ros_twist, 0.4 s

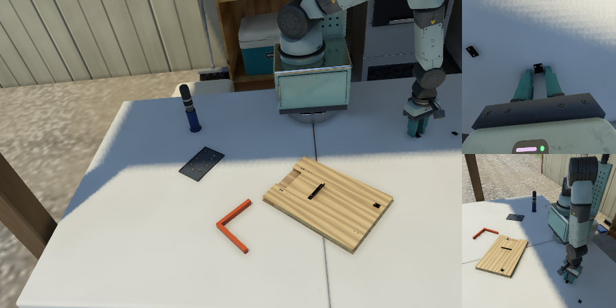R 186 337 774, 0 0 -100, 44 -90 0, 27. Camera 1205 -51 1654, -72 -19 -67, -10 98 -16

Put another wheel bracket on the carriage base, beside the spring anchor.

twist: {linear: {x: 0.000, y: -0.002, z: -0.003}, angular: {x: 0.00, y: 0.00, z: 0.00}}
gripper: {position: 0.024}
